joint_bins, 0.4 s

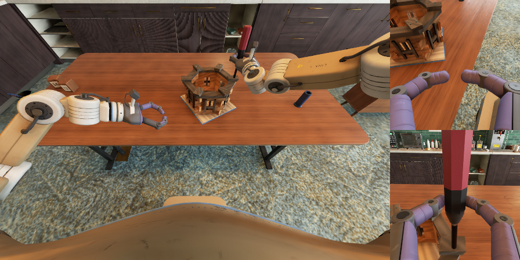R joints 101 18 -136 76 2 -52 -138, 716 -209 298, 99 1 -11, 0 -100 -2, 23, tips 0 -20 145, 0 19 146. L joints 37 44 -29 117 -61 -8 156, 422 113 217, 36 -79 -50, -91 -41 0, 15, tips 0 16 130, 0 -15 130. Torso joints 494. Base. Head 0 55. Camera 93 1 592, 57 0 -82, 0 -100 0

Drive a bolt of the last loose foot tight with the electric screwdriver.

128 128 128 128 128 128 128 16 128 128 128 128 128 128 128 128 128 128 128 128 128 30 128 128 128 128 128 128 128 128 128 128 128 128
